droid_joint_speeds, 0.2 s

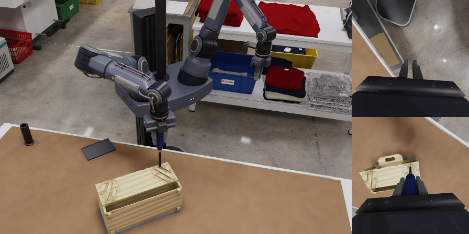R joints 50 42 67 91 -58 83 41, 483 -309 298, 0 0 -100, 23 97 0, 30. L joints -8 3 -23 116 -21 58 11, 345 330 312, 0 -1 -100, -26 97 -1, 11. Torso joints 593. Base. Camera 1339 -799 1186, -66 43 -62, 54 84 2

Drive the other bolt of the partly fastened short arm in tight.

[0.00, -0.01, 0.00, 0.01, 0.01, 0.00, 0.00, 1.00, 0.00, 0.00, 0.00, 0.00, 0.00, 0.00, 0.00, 0.90, 0.000, 0.000, 0.000, 0.00]
